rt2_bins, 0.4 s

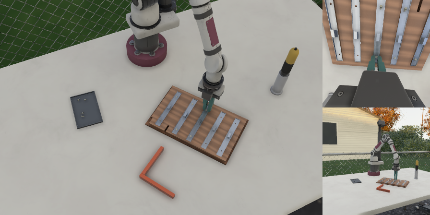R 376 80 35, 0 0 -100, -82 -57 0, 7. Camera 942 -367 1071, -51 23 -83, 42 91 0

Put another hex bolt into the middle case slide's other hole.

0 128 128 126 128 128 128 231
